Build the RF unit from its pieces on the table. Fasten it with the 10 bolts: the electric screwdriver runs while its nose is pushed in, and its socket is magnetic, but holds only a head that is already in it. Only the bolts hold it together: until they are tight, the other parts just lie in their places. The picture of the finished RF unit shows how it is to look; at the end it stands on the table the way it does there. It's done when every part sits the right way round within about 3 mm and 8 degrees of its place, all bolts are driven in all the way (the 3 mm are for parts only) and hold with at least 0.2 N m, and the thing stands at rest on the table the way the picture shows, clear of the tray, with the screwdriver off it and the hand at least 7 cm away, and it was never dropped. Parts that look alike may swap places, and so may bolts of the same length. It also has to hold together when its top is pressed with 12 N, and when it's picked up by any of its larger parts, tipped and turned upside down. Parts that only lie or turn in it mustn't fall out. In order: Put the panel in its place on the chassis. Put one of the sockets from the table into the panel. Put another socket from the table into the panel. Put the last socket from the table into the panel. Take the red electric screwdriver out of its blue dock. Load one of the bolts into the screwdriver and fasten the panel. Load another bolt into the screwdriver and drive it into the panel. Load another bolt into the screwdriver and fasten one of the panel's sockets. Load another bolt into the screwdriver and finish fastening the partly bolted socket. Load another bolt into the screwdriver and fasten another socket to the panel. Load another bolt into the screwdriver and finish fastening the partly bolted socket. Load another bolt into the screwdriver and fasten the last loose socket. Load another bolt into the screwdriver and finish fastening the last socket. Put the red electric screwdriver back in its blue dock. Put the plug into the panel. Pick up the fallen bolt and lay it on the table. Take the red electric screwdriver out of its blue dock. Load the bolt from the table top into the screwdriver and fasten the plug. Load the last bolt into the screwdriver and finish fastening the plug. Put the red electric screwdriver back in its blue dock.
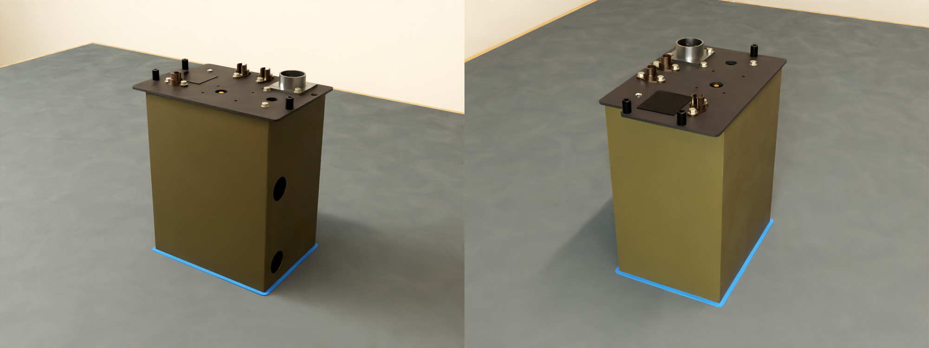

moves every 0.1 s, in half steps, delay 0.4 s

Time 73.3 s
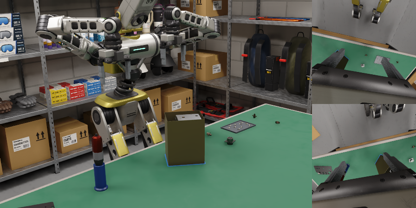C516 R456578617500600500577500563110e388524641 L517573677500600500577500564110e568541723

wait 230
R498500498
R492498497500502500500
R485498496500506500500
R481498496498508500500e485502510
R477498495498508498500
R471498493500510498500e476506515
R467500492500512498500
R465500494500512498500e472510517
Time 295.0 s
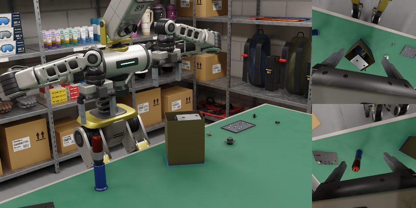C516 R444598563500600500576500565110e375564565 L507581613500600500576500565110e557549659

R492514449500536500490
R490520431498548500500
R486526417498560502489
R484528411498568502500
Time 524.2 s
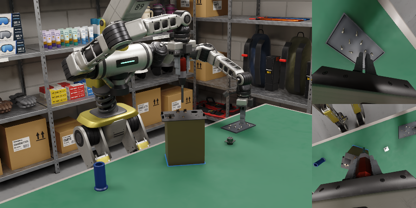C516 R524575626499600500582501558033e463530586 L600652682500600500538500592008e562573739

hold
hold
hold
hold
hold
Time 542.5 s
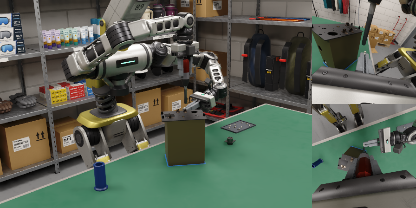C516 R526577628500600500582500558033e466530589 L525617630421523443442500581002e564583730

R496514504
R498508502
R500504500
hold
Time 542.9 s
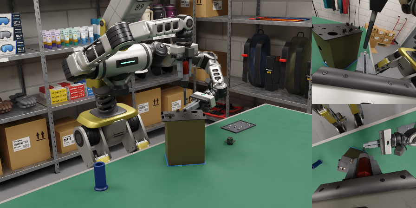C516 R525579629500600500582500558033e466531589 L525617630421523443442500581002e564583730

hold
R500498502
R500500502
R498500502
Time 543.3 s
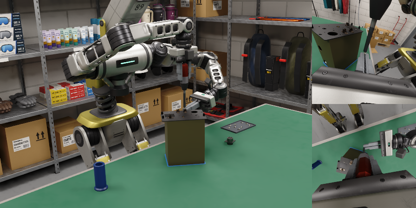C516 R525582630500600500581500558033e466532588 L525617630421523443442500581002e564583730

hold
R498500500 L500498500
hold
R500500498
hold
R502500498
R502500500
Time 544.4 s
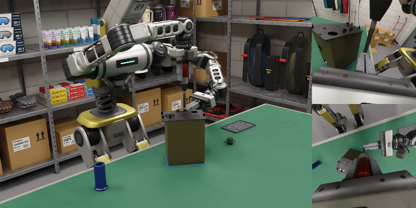C516 R525582630500600500581500558033e466532588 L525617630421524443442500581002e564583730

hold
R500500500
hold
hold
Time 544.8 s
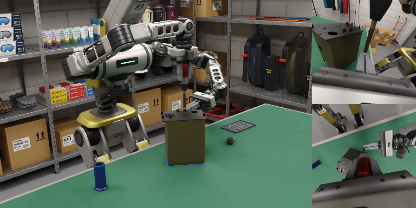C516 R525582630500600500581500558033e466532588 L525617630421524443442500581002e564583730

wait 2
R500500500500492500500
R500500500500468500500
R502500500500446498500
R500498500500438498500
R500498500500438498500
R498500500500440500500
R498500500500440500500
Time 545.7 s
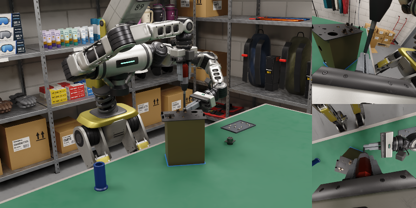C516 R525582630499600500575501566033e467533588 L525616630421524444442500581002e564583730

R498500500500438500500
R498500500500438500500
R498500500500438500500e502504498
R498500500498448500500
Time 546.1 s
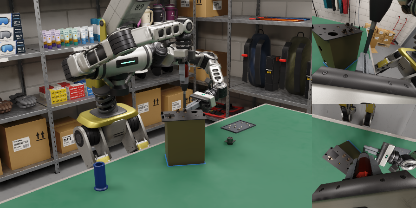C516 R525582630500600500543500591033e468536587 L525616630421524443442500581002e564583730

R500500500498472500500
R500500500
hold
hold
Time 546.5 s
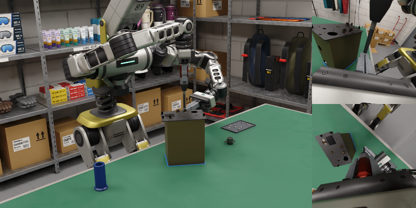C516 R525583630500600500492500600033e468538586 L525617630421524444442500581001e564583730

hold
hold
hold
hold
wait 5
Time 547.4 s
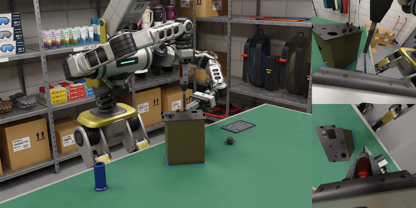C516 R525583630500600500480501598033e468538586 L525617630421524443442500581002e564583730

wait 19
L500500502500500500515
L500500502500500500512
hold
hold
hold
hold
hold
R500496500
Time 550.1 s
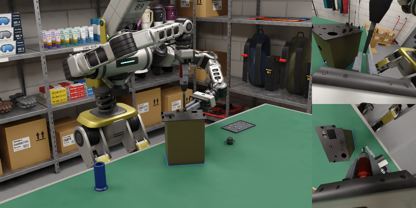C516 R525583630500600499480501598033e469538586 L525617630421524443442500581014e564583730

L502500500
R500492500 L508498503
R502486500 L517496508502500502503
R503478494500506500500 L526498515510496501500
R505476487500516500500 L533502520518494502497
R503474471500530500500 L539508526533490504500
R503474455500544500500 L547516527547484507494
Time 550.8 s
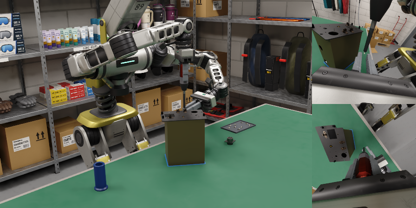C516 R525582630500600499480501598033e468538586 L525616630421524444442500581014e564583731

R503476441502560500500 L554522528559476507500
R506482433500574500500 L556530532569470508500
R510486426500580500500 L558534532576464509500
R511486422500580500500 L558536532577458507500
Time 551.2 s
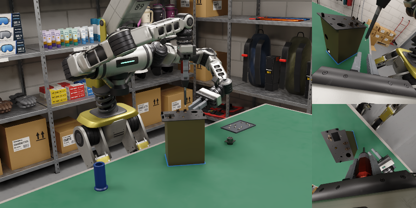C516 R525577626500600499496501600033e467536586 L534617635424532444437484576017e564579734

R512488428500570500500 L558536532575452506500
R512490442498558500500 L560536531571448504500
R508492461498542500500 L562536533569442502500
R501494474500528498500 L562534533564438499503
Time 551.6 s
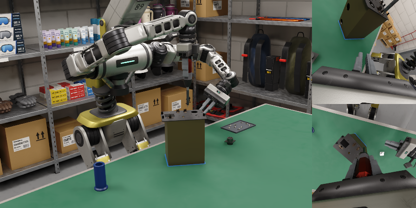C516 R527573611500600500549500587033e463534583 L546624642434555450425448541011e563574736

R498496484500516498500 L560532535560436495500
L559532538558432493496
L561532537553430490500
L565532537547428487500
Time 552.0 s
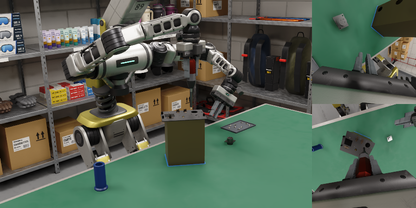C516 R529572600499600499577501564033e462533582 L557631648448575460422439487011e563573736

L564530535542426483500
L560528535538424482500
L554526532532432480500e507498489
Re498494504 L544528529524444481500
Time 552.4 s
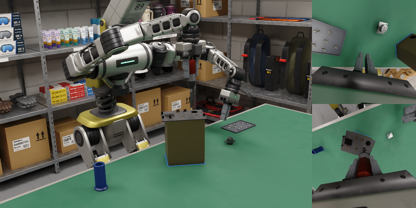C516 R529572598500600499582500558033e461533581 L572638657471593477446464424008e563572736

L533526520517458486500
L522526518513470490500
L513524509507482493500
L504520502
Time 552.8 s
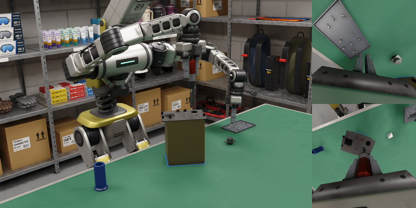C516 R529572598500600499581500558033e461533581 L585644664493599493490492401008e564573734

L500514500
L500510502500500500500
hold
hold
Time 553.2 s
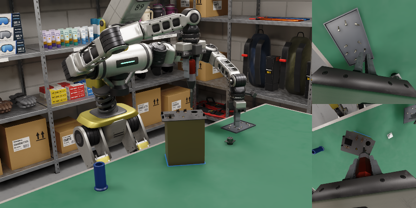C516 R529572598500600499581500558033e460533581 L589650667500600500509500400008e565574732

hold
hold
hold
hold
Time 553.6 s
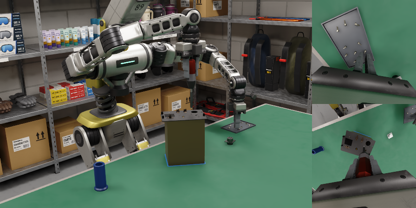C516 R529572598500600499581500558033e460533581 L589652667500600500509500400008e565574731

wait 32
R500500502
R502504502
R502510502
R504516500
R504514500
R502510502
R500506502
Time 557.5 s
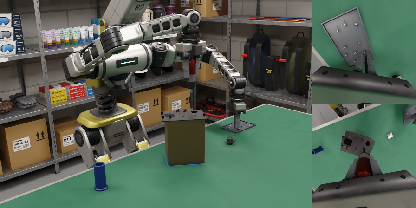C516 R529573599500600499581500558033e461533581 L589652667500600500509500400008e565574731

R500504500
hold
hold
hold
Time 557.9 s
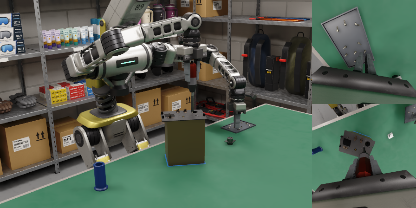C516 R530576599500600499581500558033e461534581 L589652667500600500509500400008e565574731

hold
hold
hold
hold
hold
hold
R500500500
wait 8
R500498500
R498496500
R498494498
R496492498
R494494499
R494500501
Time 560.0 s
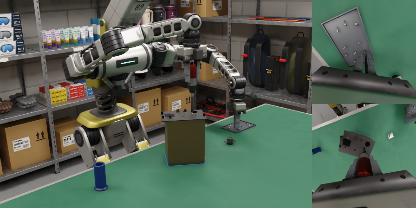C516 R530576599500600499581500558033e461535581 L589652667500600500509500400008e565574731

R496504500
R498504500
R498502500
R500502502
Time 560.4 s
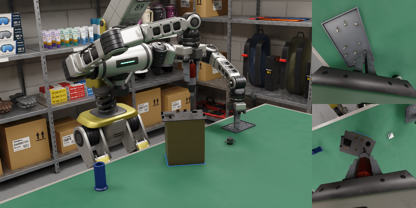C516 R529575598500600499581500558033e460534580 L589652667500600500509500400008e565574731

hold
hold
hold
hold
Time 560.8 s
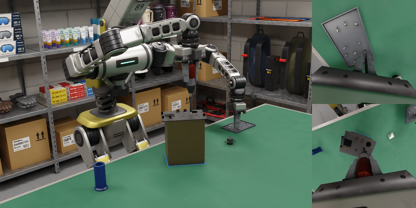C516 R529576598500600499581500558033e460534579 L589652667500600500509500400008e565574731

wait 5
R502500500
R502498500
hold
R502498502
R498498502
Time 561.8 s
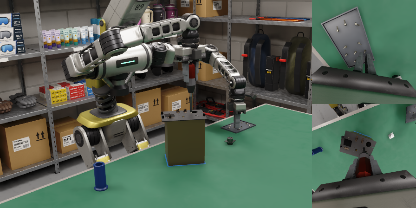C516 R529576599500600499581500558033e460534580 L589652667500600500509500400008e565574731

hold
R496496498
R498496496
R498496496
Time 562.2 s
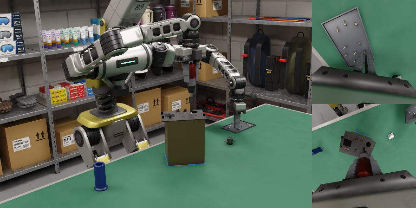C516 R529576599500600499581500558033e461535580 L589652667500600500509500400008e565574731

R502498498
R504500500
R504502504
R502500504
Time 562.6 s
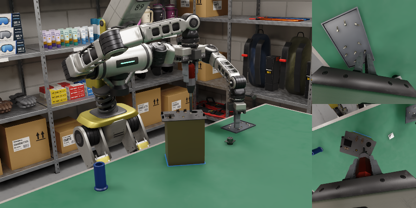C516 R528576598500600500581500558033e460534579 L589652667500600500509500400008e565574731

R500500504
R498500504
R494498503
R494498501
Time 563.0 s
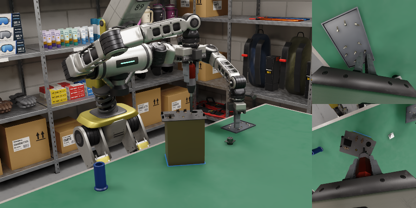C516 R529576599500600499581501558033e460535580 L589652667500600500509500400008e565574731

R496498498
R500498498
R502498500500500502500
R502500500
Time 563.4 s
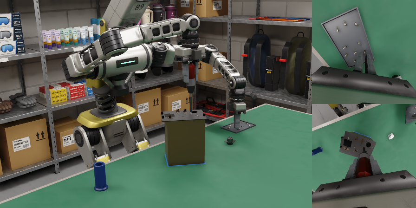C516 R529576599500600499581500558033e460535580 L589652667500600500509500400008e565574731

hold
hold
hold
hold
